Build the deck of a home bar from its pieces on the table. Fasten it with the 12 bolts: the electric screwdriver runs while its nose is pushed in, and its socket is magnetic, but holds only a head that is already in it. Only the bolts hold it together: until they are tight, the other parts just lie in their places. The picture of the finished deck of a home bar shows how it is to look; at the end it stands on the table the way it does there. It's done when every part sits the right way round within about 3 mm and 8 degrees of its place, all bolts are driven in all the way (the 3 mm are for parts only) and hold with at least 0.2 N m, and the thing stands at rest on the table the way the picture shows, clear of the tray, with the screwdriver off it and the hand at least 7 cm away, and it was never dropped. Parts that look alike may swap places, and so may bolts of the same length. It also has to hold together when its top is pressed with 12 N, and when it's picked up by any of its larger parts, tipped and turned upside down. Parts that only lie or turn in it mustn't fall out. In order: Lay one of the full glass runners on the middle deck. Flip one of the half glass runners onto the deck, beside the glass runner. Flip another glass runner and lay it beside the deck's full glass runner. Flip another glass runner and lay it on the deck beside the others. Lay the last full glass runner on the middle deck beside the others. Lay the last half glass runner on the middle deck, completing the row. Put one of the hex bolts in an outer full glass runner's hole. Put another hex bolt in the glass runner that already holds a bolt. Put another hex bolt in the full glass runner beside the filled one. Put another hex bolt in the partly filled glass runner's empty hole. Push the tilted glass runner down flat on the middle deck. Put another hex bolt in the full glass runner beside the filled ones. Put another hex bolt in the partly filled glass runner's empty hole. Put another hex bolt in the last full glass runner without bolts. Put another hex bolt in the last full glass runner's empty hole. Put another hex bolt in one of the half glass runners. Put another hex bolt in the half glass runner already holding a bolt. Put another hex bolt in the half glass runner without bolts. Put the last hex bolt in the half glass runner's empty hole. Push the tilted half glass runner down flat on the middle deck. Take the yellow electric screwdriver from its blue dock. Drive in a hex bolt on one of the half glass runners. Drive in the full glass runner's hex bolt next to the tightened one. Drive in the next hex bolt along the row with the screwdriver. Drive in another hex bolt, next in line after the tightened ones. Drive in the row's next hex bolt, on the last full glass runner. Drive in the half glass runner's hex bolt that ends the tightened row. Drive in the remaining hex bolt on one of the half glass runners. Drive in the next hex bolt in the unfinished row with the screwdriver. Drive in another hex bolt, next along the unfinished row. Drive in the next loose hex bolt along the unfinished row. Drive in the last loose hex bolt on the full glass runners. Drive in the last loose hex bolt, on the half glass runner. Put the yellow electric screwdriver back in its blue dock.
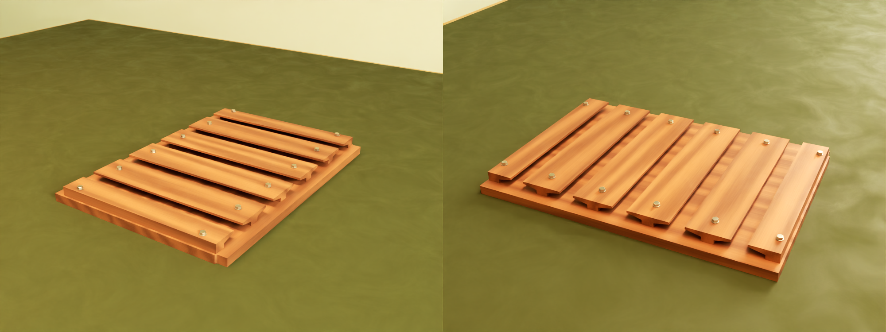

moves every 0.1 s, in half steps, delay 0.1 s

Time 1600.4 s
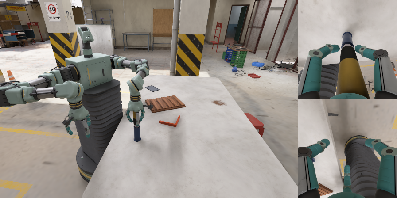C527 R413630414500600501426499568096t500444647i548528647m451528647e344573406 L483637443499600499526500403043t500529647i526485647m474485647e489572514

Lt500500499i495503500m505503500
Lt500501500i495503500m505503500
Li499500500m505503500
Lt500495499i494503497m505503498
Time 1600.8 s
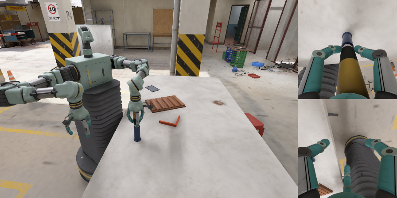C527 R413630414500600501426499568096t500444647i548528647m451528647e344573406 L483637443499600499526500403036t500528647i521488648m478488647e489572514

Lt500481492i478513487m521512488
Lt500470485i464520474m534519475
Lt500466480i460523467m539522468
hold
hold
Lt500468481
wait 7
L498512504
L498508504
L498502504
L498492504
L498480504
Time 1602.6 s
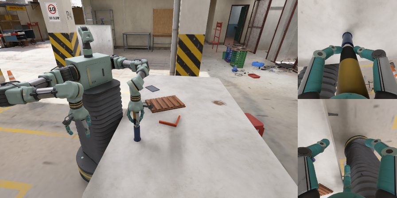C527 R413630414500600501426499568096t500444647i548528647m451528647e344573406 L483637443499600500526500403030t500525646i519489646m481488646e489572514

L498464502e494488496
L498440502i461522467
L498418502
L498404502
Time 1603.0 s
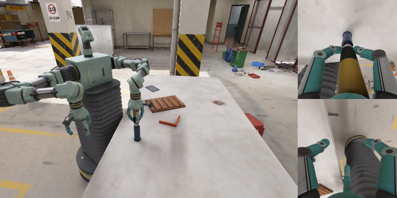C527 R413630414500600501426499568096t500444647i548528647m451528647e344572406 L483632443499600500525500403030t500525646i519489646m481488646e489571514

L498396502
L498390502
L498388504
L498402504498500498500
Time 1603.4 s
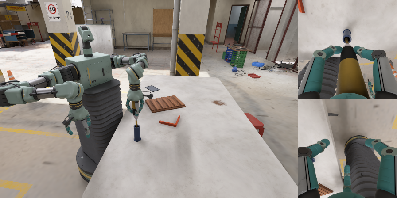C527 R413631414500600501426499568096t500444647i548528647m451528647e343572406 L483617443499600500525500403030t500525646i519489646m481488646e487562514

L498420504
L498446504
hold
hold
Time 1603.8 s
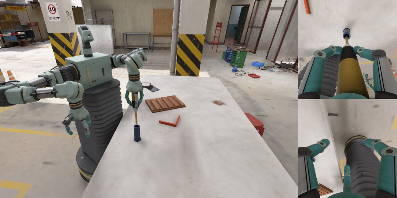C527 R413630414500600501426499568096t500444647i548528647m451528647e344572406 L482606443500600499525499403030t500525646i519489646m481488646e484554514

hold
hold
hold
hold
hold
hold
hold
hold
hold
hold
hold
hold
hold
hold
hold
hold
hold
hold
hold
hold
Lm538523468
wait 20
Lm538522468
Li462523467
hold
hold
hold
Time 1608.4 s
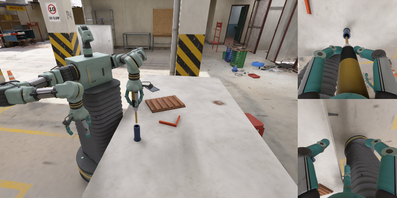C527 R413631414500600501426499568096t500444647i548528647m451528647e344572406 L483605443500600499525499403030t500525646i519489646m481488646e484553514

hold
L500496508
L503498518
L507500534
L512504558
L517506583
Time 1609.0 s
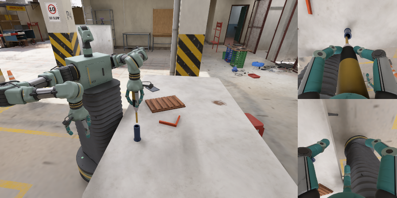C527 R413631414500600501426499568096t500444647i548528647m451528647e344572406 L483606445500600499525499403030t500525646i519489646m481488646e485553515

L524510607498500500500
L529512623
L533514631
L535516635498502502500
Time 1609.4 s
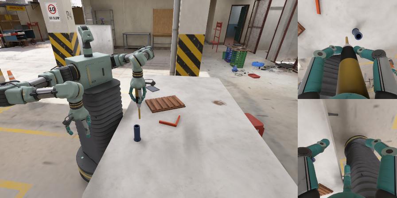C527 R413630414500600501426499568096t500444647i548528647m451528647e344572406 L487608460501600498525498403030t500525646i519489646m481488646e497553528

L535518637
L535520641
L533520641500500500500
L533518641
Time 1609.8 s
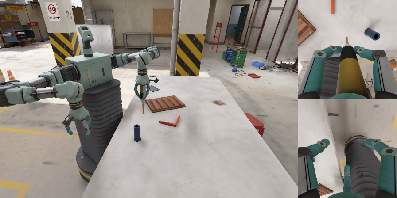C527 R413631414500600501426499568096t500444647i548528647m451528647e343572406 L493612480500600497525497403030t500525646i519489646m481488646e509555548

L531516639500500500500
L533514637m537523468
L535514639498500500500
L535516639
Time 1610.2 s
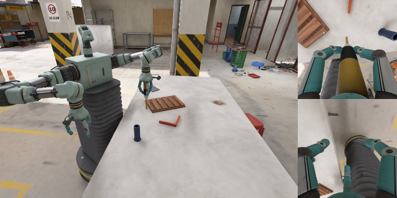C527 R413630414500600501426499568096t500444647i548528647m451528647e343572406 L498615501500600497525497403030t500525646i519489646m481488646e515557568

L533518637
L531520627
L526526611
L523532587500500502500
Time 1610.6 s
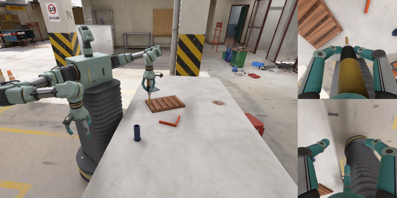C527 R413630414500600501426499568096t500444647i548528647m451528647e343572406 L503618521500600496525496403030t500525646i519489646m481488646e516561590

L516538561
L509538536
L503532518500500500500
L500522506
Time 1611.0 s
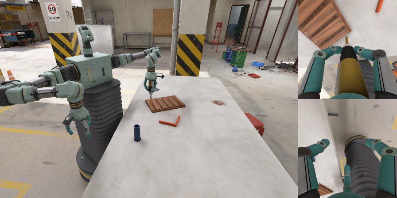C527 R414630414500600501426499568096t500444647i548528647m451528647e343572406 L506624530500600496525496403030t500525646i519489646m481488646e515565602

hold
hold
L498498502
hold
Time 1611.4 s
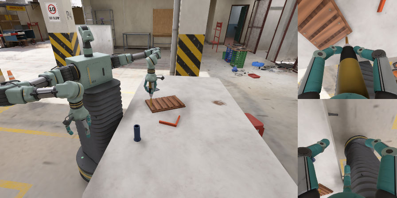C527 R414630414500600501426499568096t500444647i548528647m451528647e344572406 L506627531500600495525496403030t500525646i519489646m481488646e515567603

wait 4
L500496500
L508504498498500500500
L516512499496500500500
L516516499
L510514500496500502500
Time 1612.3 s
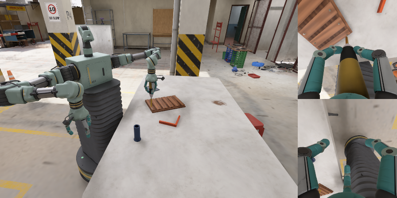C527 R413630414500600501426499568096t500444647i548528647m451528647e343572406 L507628530500600495525495403030t500525646i519489646m481488646e515568603

L504510502
hold
L498500502
hold
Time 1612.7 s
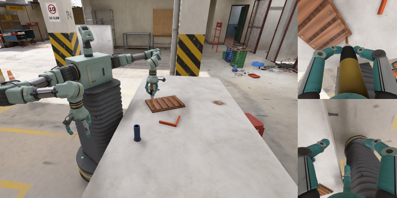C527 R414630414500600501426499568096t500444647i548528647m451528647e343572406 L508631530499600493525494403030t500525646i519489646m481488646e515570604

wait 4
Lt500468482
L498496500
L498498500
L498500500
L498502502
